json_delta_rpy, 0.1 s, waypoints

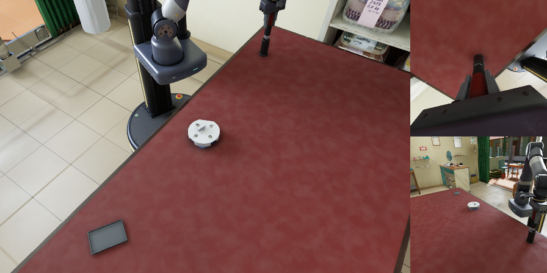R 257 461 174, 0 1 -100, -17 -99 -1, 31. Base. Camera 1190 -524 966, -52 34 -78, 55 84 0

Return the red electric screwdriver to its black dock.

{"arm": {"position": {"x": 0.7, "y": -0.4, "z": -9.6}, "rotation": {"roll": 0.4, "pitch": 0.4, "yaw": -0.3}, "grip": 0.00}, "base": {"forward": -0.3, "left": 0.9, "turn_left": 0.0}}
